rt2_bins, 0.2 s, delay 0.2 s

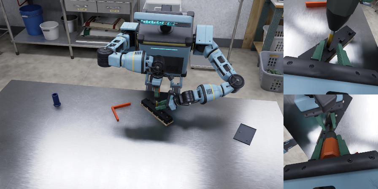R 408 -16 168, -1 1 -100, 100 -8 -1, 33. L 401 -5 54, -7 -86 -50, -100 8 0, 33. Base. Camera 1673 74 1133, -78 -11 -61, -14 99 0

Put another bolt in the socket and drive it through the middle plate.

0 126 128 128 128 128 128 254 128 128 128 128 128 128 178 128 128 128
